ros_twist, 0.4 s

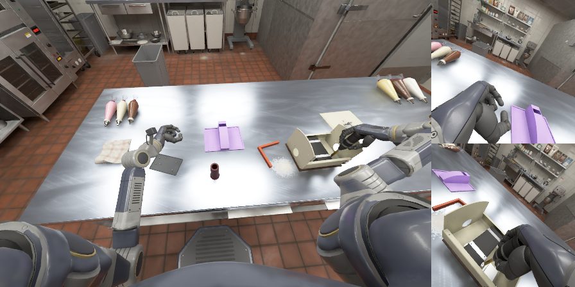R 439 -618 157, 2 11 -99, 94 34 6, 25, tips 15 29 123, 24 67 125, 6 71 124, -10 43 56, -21 42 51. L 553 119 164, 37 -79 -49, -91 -42 0, 3, tips 18 -34 106, 18 -60 108, 6 -44 74, -10 -41 65, -21 -39 60. Base. Camera 107 -8 673, 59 -4 -80, -7 -100 0

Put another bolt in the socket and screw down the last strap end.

right_twist: {linear: {x: -0.001, y: 0.003, z: -0.020}, angular: {x: 0.00, y: 0.00, z: 0.00}}
right_gripper: {position: 0.010}
right_thumb: {thumb_x: 0.000, thumb_y: 0.000, thumb_z: 0.000}
right_index: {index_x: 0.000, index_y: 0.000, index_z: 0.000}
right_middle: {middle_x: 0.000, middle_y: 0.000, middle_z: 0.000}
right_ring: {ring_x: 0.000, ring_y: 0.000, ring_z: 0.000}
right_little: {little_x: 0.000, little_y: 0.000, little_z: 0.000}
left_twist: {linear: {x: 0.000, y: 0.000, z: 0.000}, angular: {x: 0.00, y: 0.00, z: 0.00}}
left_gripper: {position: 0.003}
left_thumb: {thumb_x: 0.000, thumb_y: 0.000, thumb_z: 0.000}
left_index: {index_x: 0.000, index_y: 0.000, index_z: 0.000}
left_middle: {middle_x: 0.000, middle_y: 0.000, middle_z: 0.000}
left_ring: {ring_x: 0.000, ring_y: 0.000, ring_z: 0.000}
left_little: {little_x: 0.000, little_y: 0.000, little_z: 0.000}
cmd_vel: {linear: {x: 0.000, y: 0.000}, angular: {z: 0.000}}
